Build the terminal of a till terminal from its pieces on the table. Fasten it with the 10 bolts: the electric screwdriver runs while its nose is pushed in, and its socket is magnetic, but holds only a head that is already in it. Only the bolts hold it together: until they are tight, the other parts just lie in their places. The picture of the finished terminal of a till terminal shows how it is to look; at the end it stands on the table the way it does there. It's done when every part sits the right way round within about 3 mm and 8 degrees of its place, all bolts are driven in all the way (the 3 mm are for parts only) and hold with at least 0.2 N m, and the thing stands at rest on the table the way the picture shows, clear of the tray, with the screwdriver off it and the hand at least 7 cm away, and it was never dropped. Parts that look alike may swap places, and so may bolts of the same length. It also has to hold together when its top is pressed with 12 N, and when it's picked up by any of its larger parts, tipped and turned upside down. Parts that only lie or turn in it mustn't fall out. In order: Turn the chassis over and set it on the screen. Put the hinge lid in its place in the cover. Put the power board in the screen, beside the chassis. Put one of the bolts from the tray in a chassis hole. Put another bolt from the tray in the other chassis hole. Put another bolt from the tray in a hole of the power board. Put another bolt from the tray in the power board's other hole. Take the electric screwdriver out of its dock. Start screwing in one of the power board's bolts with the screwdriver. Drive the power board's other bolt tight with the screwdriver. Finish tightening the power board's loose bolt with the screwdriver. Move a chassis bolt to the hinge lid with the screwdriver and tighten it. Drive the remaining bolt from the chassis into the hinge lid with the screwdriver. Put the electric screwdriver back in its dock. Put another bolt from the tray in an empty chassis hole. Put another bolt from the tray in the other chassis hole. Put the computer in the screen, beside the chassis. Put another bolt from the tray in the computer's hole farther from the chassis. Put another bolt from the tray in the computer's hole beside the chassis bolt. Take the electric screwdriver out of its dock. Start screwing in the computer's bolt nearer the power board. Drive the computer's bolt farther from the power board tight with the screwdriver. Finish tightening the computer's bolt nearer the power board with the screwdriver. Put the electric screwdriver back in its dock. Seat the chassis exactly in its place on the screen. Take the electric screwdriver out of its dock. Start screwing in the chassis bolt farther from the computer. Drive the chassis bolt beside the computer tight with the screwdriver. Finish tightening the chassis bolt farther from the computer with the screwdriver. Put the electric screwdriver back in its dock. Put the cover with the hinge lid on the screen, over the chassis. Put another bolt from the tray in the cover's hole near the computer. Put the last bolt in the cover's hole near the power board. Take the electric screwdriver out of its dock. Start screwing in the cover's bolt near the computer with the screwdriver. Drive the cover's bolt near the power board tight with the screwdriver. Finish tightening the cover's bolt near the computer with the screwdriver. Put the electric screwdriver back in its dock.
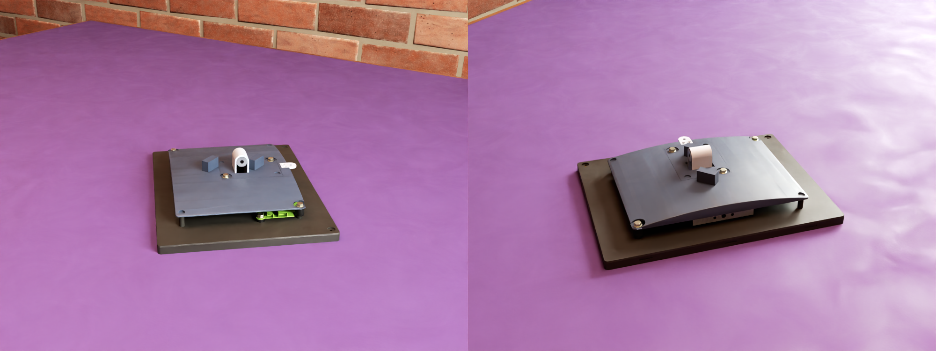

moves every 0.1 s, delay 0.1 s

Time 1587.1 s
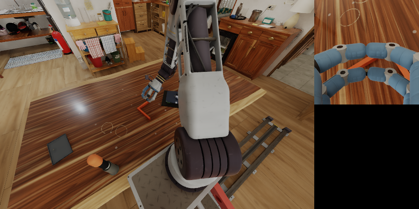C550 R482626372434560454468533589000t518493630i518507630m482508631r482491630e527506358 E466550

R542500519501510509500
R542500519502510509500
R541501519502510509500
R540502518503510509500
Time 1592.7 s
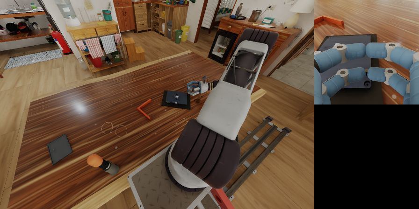C550 R556636407404524513515504599000t518493630i518507630m482508631r482491630e587541358 E466550

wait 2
R500501500
R500503500
R500505500
R500507500
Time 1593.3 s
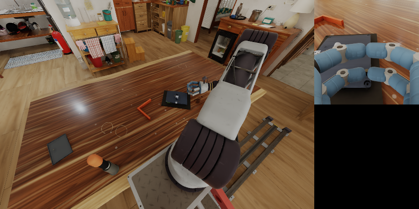C550 R556637407404524513515504599000t518493630i518507630m482508631r482491630e587542358 E466550

R499509500
R499510500
R500509500
R501506499e498507500
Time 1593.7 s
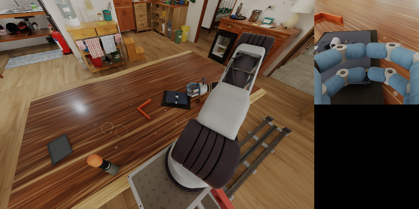C550 R555641407404524513514504599000t518493630i518507630m482508631r482491630e587546359 E466550

R501503499
hold
hold
hold
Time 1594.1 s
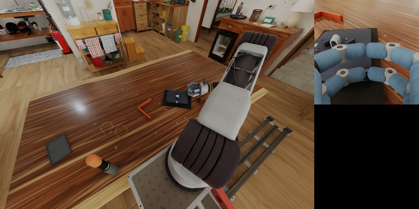C550 R556639406404524513515504599000t518493630i518507630m482508631r482491630e588544358 E466550

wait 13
R500500501499500500500
R500500501498501500500
hold
hold
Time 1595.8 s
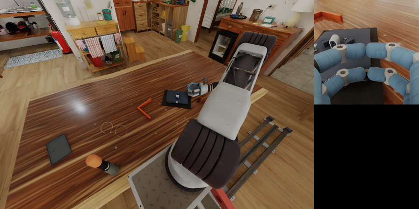C550 R556639406404524514515506599000t518493630i518507630m482508631r482491630e588544358 E466550

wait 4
R500501500
R500502500
hold
hold
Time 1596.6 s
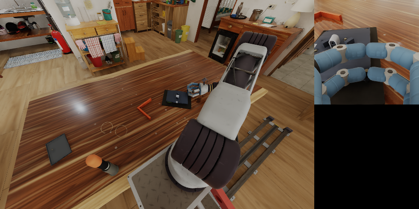C550 R556640406404524514515506599000t518493630i518507630m482508631r482491630e588544358 E466550

hold
hold
hold
hold
hold
hold
hold
hold
R500501500
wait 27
R500501500
hold
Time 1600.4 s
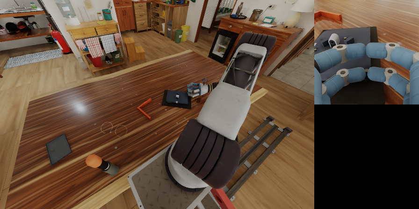C550 R556640406404524514515506599000t518493630i518507630m482508631r482491630e588544358 E466550

R500502500
R500501500
hold
hold
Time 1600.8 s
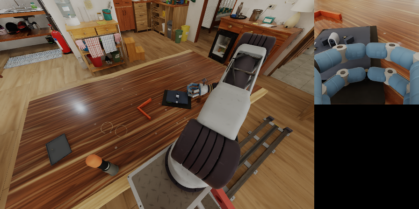C550 R556640406404524514515506599000t518493630i518507630m482508631r482491630e588545358 E466550

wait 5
R500501500
R500502500
hold
hold
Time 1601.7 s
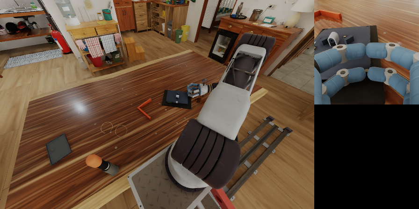C550 R556641406404524514515506599000t518493630i518507630m482508631r482491630e588545358 E466550

hold
hold
hold
hold
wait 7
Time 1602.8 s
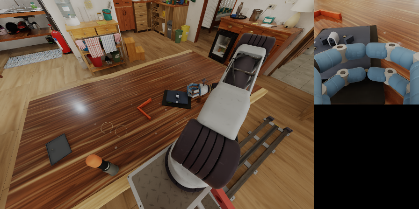C550 R556641406404524514515506599000t518493629i518506629m482508631r482491630e588545358 E466550

hold
hold
hold
R500501500
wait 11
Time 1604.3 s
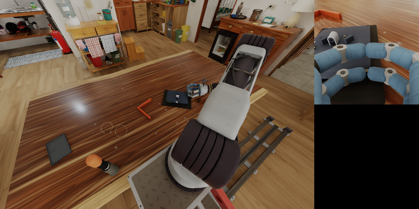C550 R556641406404524514515506599000t518493629i518506629m482508631r482491630e588545358 E466550

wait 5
Rt500499500i500501500m500498499r500502499
Rt500498501i500503501m500500499r500501500
Rt500497501i500504501m500501500r500499500
Rt500497501i500504501m500503500r500498500
